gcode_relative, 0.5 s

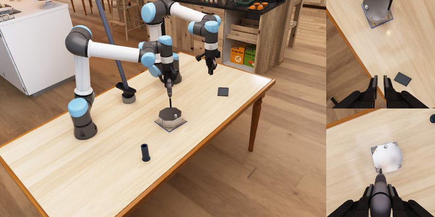R 368 62 242, 5 -4 -100, -34 -94 2, 31. L 540 261 301, 1 0 -100, -87 50 -1, 13. Camera 1403 -985 1093, -59 56 -58, 72 69 -8

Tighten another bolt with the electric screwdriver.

T1 G91 G1 X5.1 Y-6.4 Z-0.7 A2.4 B1.8 C0.1 S21.3
